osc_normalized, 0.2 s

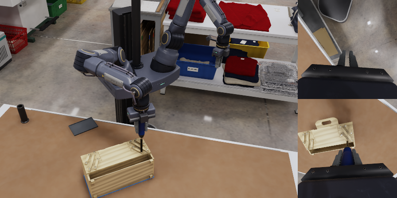R 557 -321 302, 0 1 -100, 23 97 1, 30. L 345 330 312, 0 -1 -100, -26 97 -1, 11. Base. Camera 1339 -799 1186, -66 43 -62, 54 84 2

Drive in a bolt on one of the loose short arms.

[0.011, 0.007, 0.006, 0.000, 0.000, 0.000, 0.99, 0.000, 0.000, 0.000, 0.000, 0.000, 0.000, 0.80, 0.000, 0.000, 0.000]
